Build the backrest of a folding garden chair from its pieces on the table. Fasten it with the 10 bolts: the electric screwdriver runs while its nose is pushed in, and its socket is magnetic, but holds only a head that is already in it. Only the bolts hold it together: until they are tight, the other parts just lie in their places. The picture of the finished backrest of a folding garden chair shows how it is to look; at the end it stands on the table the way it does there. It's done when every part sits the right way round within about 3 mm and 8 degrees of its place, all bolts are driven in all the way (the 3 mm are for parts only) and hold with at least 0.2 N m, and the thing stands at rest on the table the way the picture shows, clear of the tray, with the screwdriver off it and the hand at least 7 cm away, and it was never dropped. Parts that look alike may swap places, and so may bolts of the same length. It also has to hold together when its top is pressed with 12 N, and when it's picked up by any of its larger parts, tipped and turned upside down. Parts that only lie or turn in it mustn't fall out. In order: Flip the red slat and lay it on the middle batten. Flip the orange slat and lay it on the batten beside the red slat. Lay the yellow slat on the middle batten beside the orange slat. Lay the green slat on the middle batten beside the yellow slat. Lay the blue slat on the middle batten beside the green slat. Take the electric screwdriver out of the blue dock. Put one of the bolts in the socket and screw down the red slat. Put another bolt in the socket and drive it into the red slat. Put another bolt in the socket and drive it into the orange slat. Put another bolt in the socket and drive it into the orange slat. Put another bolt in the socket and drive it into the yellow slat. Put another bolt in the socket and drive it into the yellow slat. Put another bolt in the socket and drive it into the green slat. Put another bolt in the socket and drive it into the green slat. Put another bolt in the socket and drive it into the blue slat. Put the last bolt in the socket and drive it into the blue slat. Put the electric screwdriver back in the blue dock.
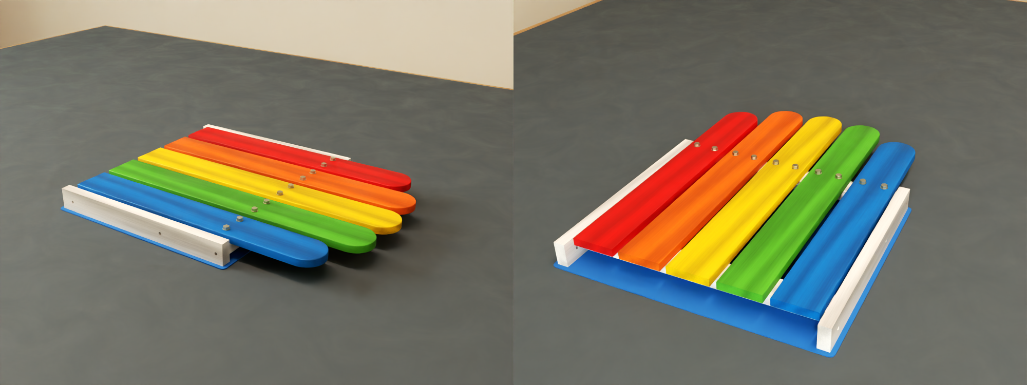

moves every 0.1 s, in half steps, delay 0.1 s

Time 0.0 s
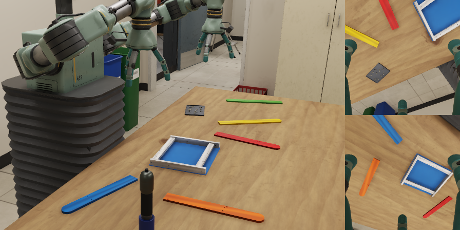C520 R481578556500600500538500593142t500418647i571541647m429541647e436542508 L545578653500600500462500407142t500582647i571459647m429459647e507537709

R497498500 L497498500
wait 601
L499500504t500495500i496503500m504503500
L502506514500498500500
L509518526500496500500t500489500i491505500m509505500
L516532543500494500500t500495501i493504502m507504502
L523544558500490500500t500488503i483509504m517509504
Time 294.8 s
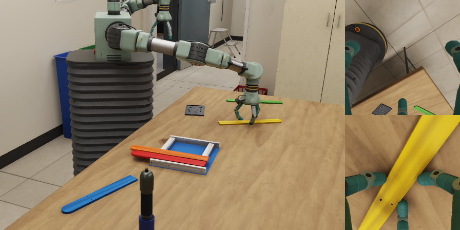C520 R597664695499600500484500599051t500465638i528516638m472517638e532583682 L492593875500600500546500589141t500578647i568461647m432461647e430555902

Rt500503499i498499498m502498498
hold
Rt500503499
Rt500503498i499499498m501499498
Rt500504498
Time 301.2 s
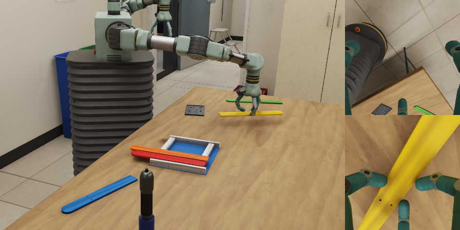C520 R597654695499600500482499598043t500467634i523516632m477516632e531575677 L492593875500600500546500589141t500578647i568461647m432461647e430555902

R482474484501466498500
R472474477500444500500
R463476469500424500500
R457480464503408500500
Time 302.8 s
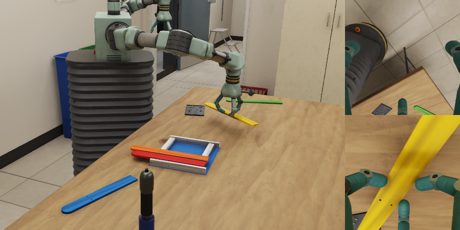C520 R568649671499600504432502426043t500467634i523516632m477516632e508565639 L492593875500600500546500589141t500578647i568461647m432461647e430555902

R451512458502392497500
R453512462502400497500
R460514467502412497500e466516468
R467514474502430497500
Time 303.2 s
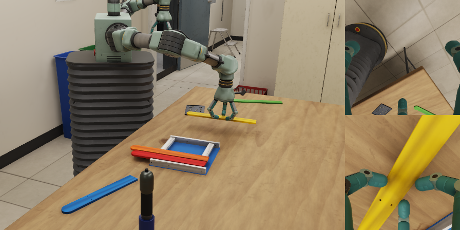C520 R560651664499600504490504401043t500467634i523516632m477516632e501565633 L492593875500600501546500589141t500578647i568461647m432461647e430556901

R475510480501450498500
R484506488501470498500
R492500494500486500500
hold
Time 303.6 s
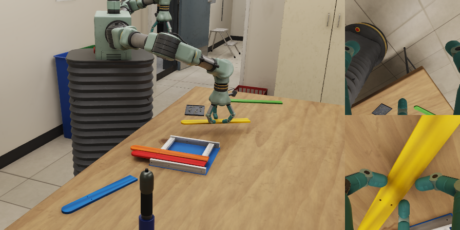C520 R556653661498600505520505402043t500467634i523516632m477516632e498567630 L492593875499600501546500589141t500578647i568461647m432461647e430555902

hold
hold
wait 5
B501500494
B504499482
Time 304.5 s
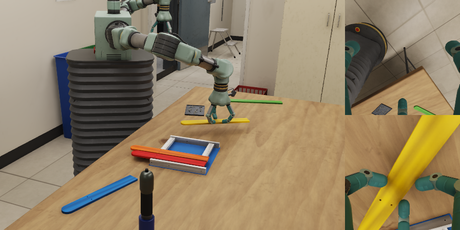C520 R556653661498600505521505402043t500467634i523516632m477516632e498567630 L492593875500600501546500589141t500578647i568461647m432461647e431555902

B507497467
R501500498 B510496454
B513495442
B515495432
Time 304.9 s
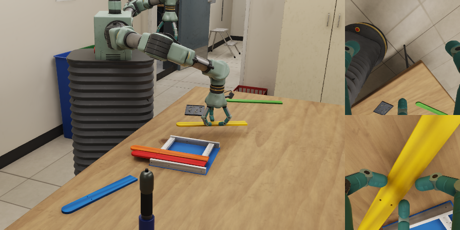C520 R549653647499600505510505401043t500467634i523516632m477516632e486567622 L507593867500600500555500584141t500578647i568461647m432461647e453554899

B516494425
B516494423
B516493424
B515494428
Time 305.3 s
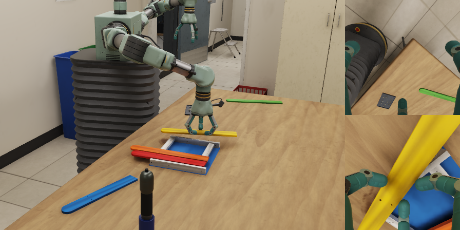C520 R530653622500600505489505401043t500467634i523516632m477516632e462567610 L536593846500600501571500570141t500578647i568461647m432461647e489555888

B514494434
B511496445
B509497457
B506498472
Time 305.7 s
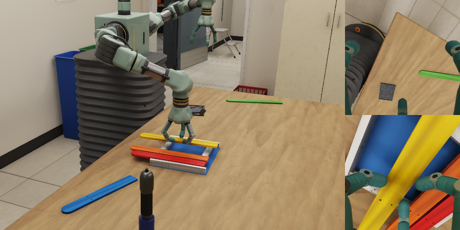C520 R510654604501600505472505404043t500467634i523516632m477516632e443567605 L555593823500600501583500556141t500578647i568461647m432461647e515555875

B503499487
hold
hold
hold
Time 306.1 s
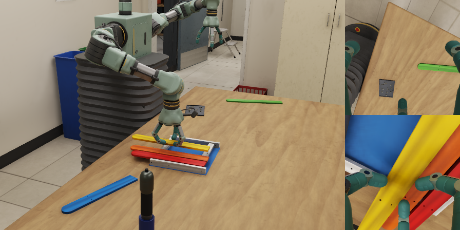C520 R505653601501600505468505405043t500467634i523516632m477516632e440567604 L558593818500600501585500553141t500578647i568461647m432461647e519555873

hold
hold
hold
hold
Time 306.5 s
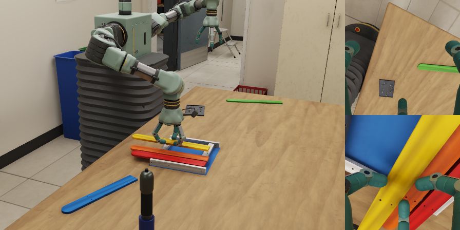C520 R506653601501600505468505405043t500467634i523516632m477516632e440567604 L559593818500600501585500553141t500578647i568461647m432461647e519555873

hold
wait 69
R500500500
R502506501497500500500
R504514501492500501500
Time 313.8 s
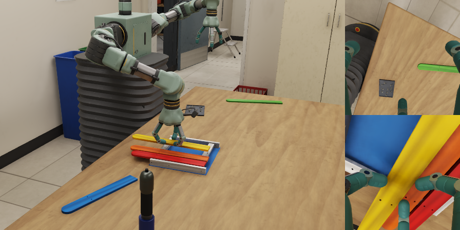C520 R506654601501600505468505405043t500467634i523516632m477516632e441567604 L558593819500600501585500553141t500578647i568461647m432461647e519555873

R506520502489498502500
R506520502490498500500
R506516502493500500500
R502508501494500501500
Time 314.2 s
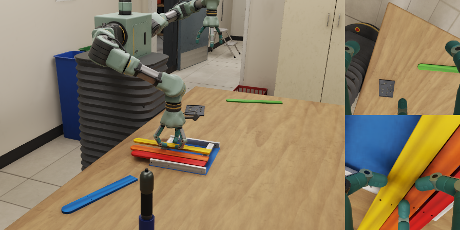C520 R507658601500600499469499405043t500467634i523516632m477516632e443568605 L559593819500600501585500553141t500578647i568461647m432461647e519555873

hold
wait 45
R497498500
R498500499
R498502499
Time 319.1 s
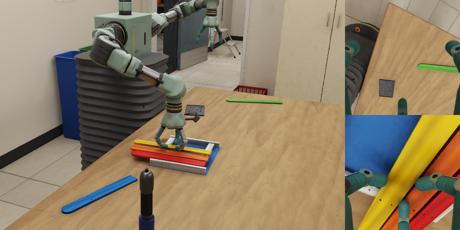C520 R507658601499600497469497405043t500467634i523516632m477516632e444568605 L559593819500600501585500553141t500578647i568461647m432461647e519555873

R498504499501500498500
hold
R496502499
hold
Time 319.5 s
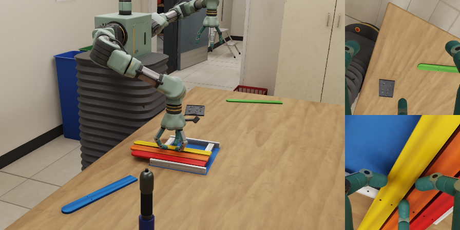C520 R507659600500600498469498405043t500467634i523516632m477516632e444569605 L559593819500600501585500553141t500578647i568461647m432461647e519555873

hold
hold
hold
hold
hold
hold
hold
hold
hold
hold
hold
hold
hold
hold
hold
hold
hold
hold
Rm501496499
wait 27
Rt500503499i499498499m500498499
Rt500501500i500499500m500499500
Rt500499501i501501500m499501500
Rt500498503i503502500m497502500
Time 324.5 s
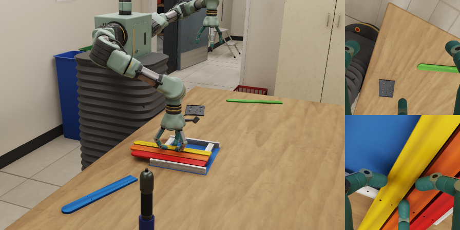C520 R507659600500600498469498405043t500467634i523516632m478516632e444569605 L559593819500600501585500553141t500578647i568461647m432461647e519555873

Rt500497503
R500498500500500500500t500497503
hold
hold
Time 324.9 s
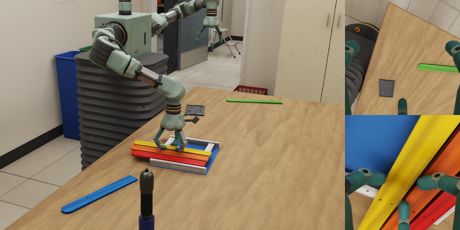C520 R507660600500600498469498405049t500464637i525517632m475518631e444569605 L558593819500600501585500553141t500578647i568461647m432461647e519555873

Rt500497503i502501503m498501503
R499494502t500501499i503501504m497501504
R499490502t500501500i506503508m494503508
R498488499t500498502i507502508m493502508
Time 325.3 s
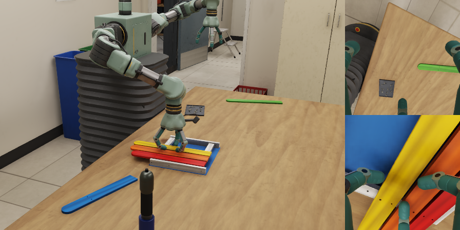C520 R507659600500600498469498405052t500463638i527518634m474518634e444568605 L558593819500600501585500553141t500578647i568461647m432461647e519555873

R498486499t500499502i508502508m492502508
R497484500t500497504i506501505m494501505
R496478502t500499502m495501503
R496474502t500500501
